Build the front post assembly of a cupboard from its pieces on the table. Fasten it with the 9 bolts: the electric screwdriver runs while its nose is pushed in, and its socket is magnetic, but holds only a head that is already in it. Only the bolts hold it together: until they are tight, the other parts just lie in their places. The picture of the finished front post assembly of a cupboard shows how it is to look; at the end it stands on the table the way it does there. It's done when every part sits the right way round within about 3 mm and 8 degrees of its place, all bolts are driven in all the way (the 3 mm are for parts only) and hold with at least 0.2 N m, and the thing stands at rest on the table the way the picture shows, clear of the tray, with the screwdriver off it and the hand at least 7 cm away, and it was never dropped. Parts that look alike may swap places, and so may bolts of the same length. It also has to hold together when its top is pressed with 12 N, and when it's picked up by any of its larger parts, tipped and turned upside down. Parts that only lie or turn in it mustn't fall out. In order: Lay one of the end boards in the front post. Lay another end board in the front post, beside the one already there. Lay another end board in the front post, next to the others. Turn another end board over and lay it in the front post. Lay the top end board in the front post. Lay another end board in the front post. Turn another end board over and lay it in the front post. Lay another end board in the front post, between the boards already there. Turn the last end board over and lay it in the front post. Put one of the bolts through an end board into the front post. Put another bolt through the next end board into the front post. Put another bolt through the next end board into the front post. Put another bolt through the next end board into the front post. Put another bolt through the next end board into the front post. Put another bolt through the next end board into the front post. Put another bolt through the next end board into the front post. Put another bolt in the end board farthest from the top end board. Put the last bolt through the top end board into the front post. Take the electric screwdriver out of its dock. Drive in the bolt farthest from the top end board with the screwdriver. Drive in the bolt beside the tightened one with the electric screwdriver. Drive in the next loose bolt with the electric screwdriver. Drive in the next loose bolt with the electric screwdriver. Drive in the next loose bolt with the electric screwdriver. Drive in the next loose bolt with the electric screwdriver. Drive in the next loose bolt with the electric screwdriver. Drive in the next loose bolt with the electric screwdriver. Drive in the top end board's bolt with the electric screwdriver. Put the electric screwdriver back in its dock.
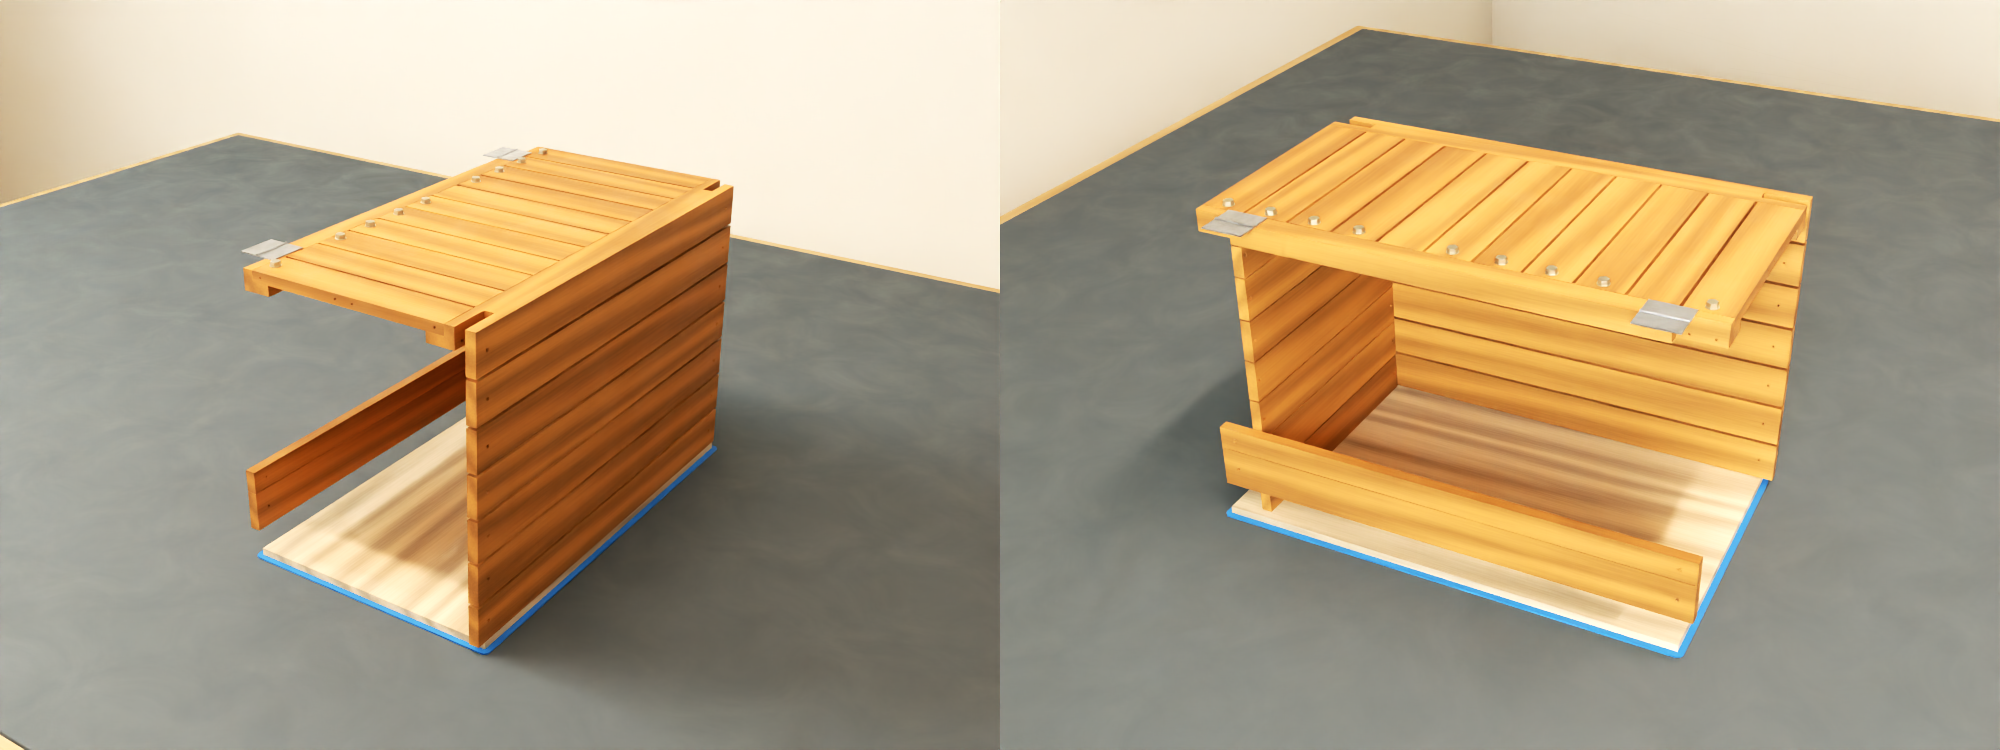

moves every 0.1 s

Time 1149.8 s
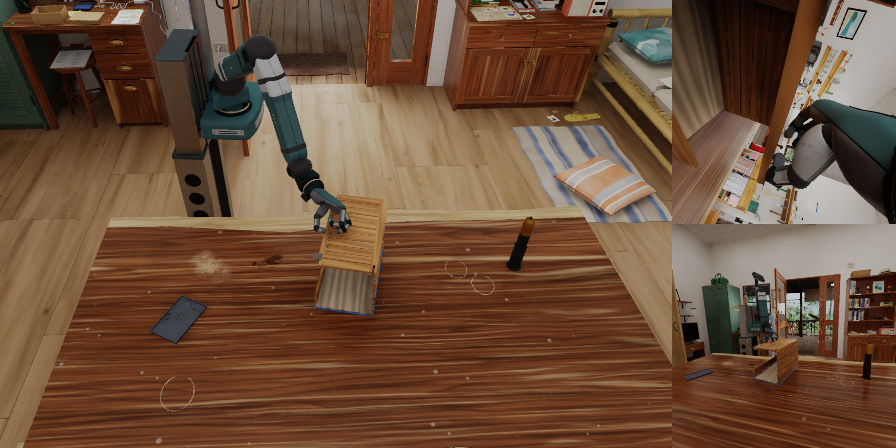C544 R498767518492544411599491486017t517524606i517570608m506543574e445670609

hold
hold
hold
hold
hold
hold
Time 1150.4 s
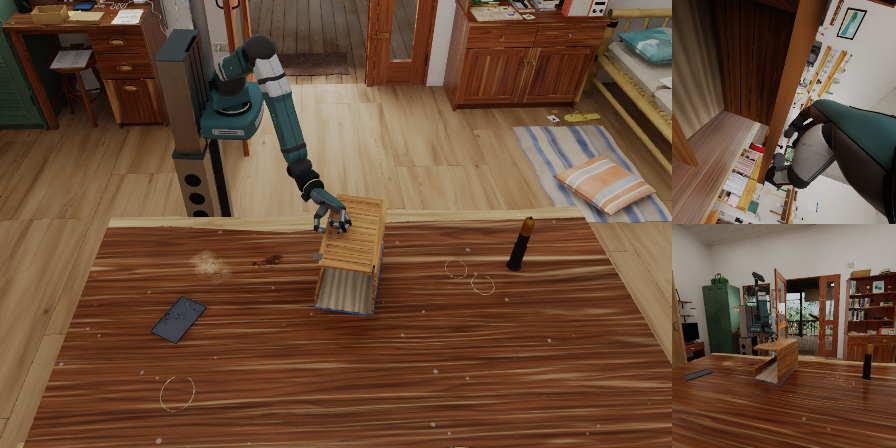C544 R498767518492544411599491486017t517524606i517570608m506543574e445670609

hold
hold
hold
hold
hold
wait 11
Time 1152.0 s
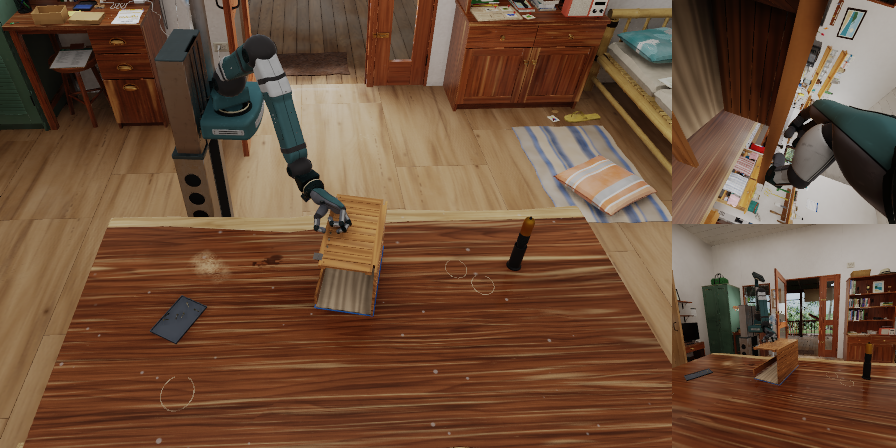C544 R498767518492544411599491486017t517524606i517570608m506543574e445670609

hold
hold
hold
hold
hold
hold
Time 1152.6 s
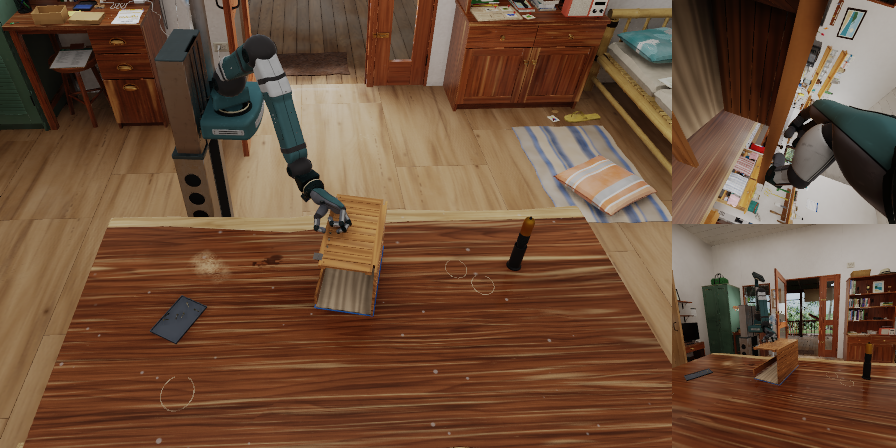C544 R498767518492544411599491486017t517524606i517570608m506543574e445670609

hold
hold
hold
hold
hold
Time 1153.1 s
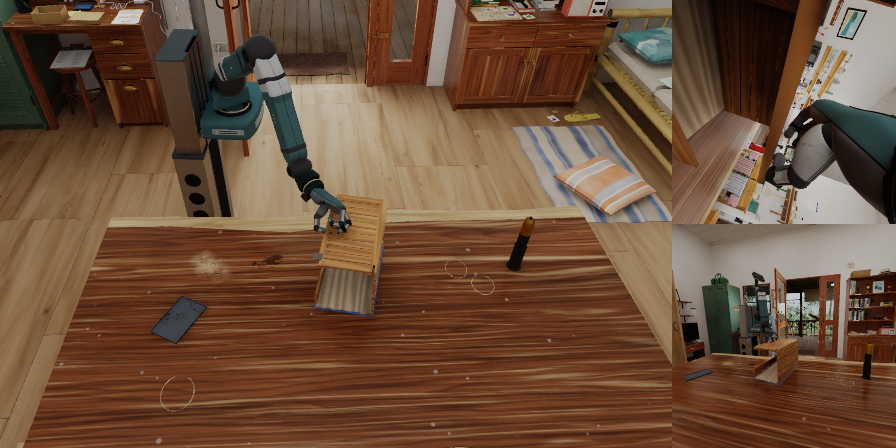C544 R498767518492544411599491486017t517524606i517570608m506543574e445670609

hold
hold
hold
hold
hold
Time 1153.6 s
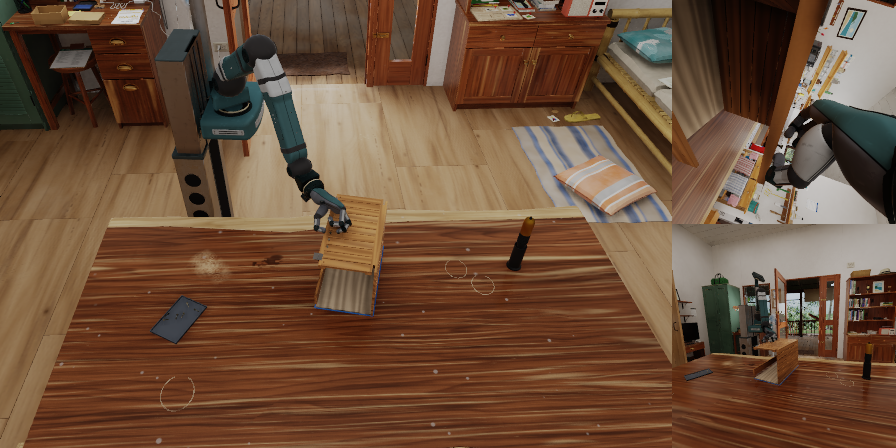C544 R498767518492544411599491486017t517524606i517570608m506543574e445670609

hold
hold
hold
hold
hold
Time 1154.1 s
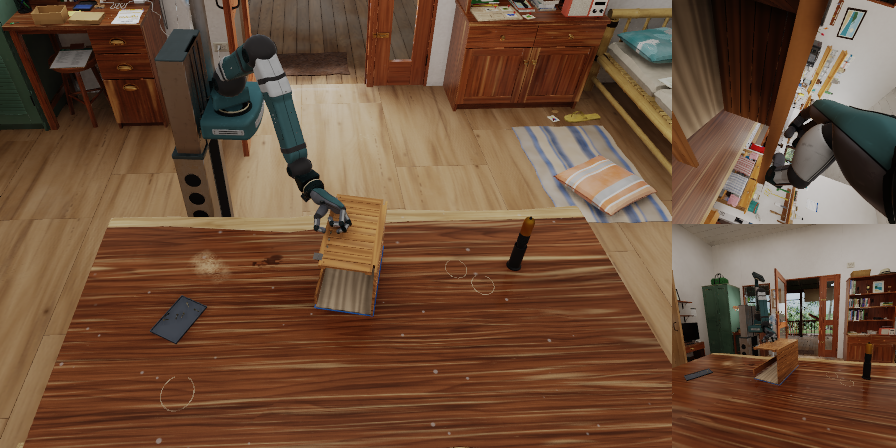C544 R498767518492544411599491486017t517524606i517570608m506543574e445670609

hold
hold
hold
hold
hold
